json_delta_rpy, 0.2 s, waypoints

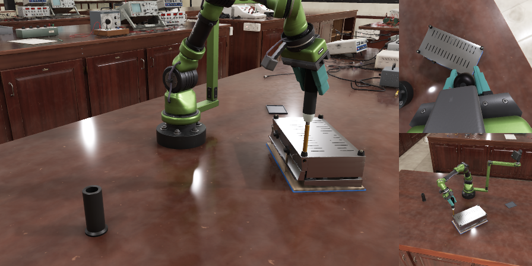R 467 -58 271, 14 51 -85, 97 -26 1, 39. Camera 789 -906 479, -58 74 -35, 79 62 0

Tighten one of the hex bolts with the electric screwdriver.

{"arm": {"position": {"x": -0.9, "y": -2.0, "z": -5.0}, "rotation": {"roll": 0.0, "pitch": 0.2, "yaw": 0.1}, "grip": 0.31}}
